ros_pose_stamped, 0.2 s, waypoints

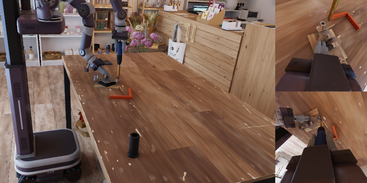R 460 -210 1004, 2 4 -100, 87 -50 0, 35. L 405 -127 812, 55 -61 -58, -74 -67 0, 3. Base. Camera -26 -1707 1426, 35 84 -40, 93 -36 7
right_pose: {position: {x: 0.4598, y: -0.2100, z: 1.0036}, orientation: {x: -0.865, y: -0.501, z: -0.019, w: 0.010}}
right_gripper: {position: 0.0345}
left_pose: {position: {x: 0.4054, y: -0.1270, z: 0.8119}, orientation: {x: 0.811, y: -0.361, z: 0.421, w: 0.186}}
left_gripper: {position: 0.0032}
base: {forward: 0.0000, left: 0.0000, turn_left: 0.000}

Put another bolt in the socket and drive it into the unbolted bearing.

right_pose: {position: {x: 0.4578, y: -0.2086, z: 0.9907}, orientation: {x: -0.866, y: -0.500, z: -0.019, w: 0.010}}
right_gripper: {position: 0.0240}
left_pose: {position: {x: 0.4054, y: -0.1258, z: 0.8097}, orientation: {x: 0.811, y: -0.361, z: 0.421, w: 0.185}}
left_gripper: {position: 0.0066}
base: {forward: -0.0001, left: 0.0007, turn_left: 0.000}
